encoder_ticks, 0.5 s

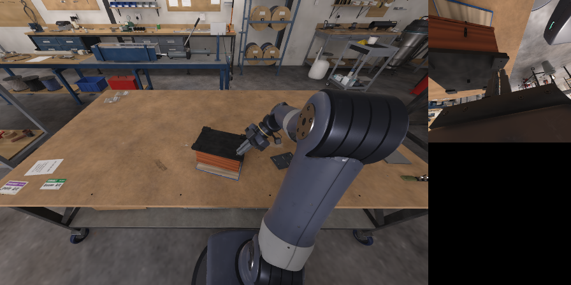R joints 14 25 90 34 85 -126, 437 37 221, -14 61 -78, -98 -22 0, 6. Torso joints 430. Base. Head 0 45. Camera 22 153 698, 70 0 -71, 0 -100 0
2205,2335,3076,2436,3015,619,6,430,0,0,2048,2048,2565

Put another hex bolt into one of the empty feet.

2206,2339,3080,2436,3008,614,0,430,0,0,2048,2048,2564
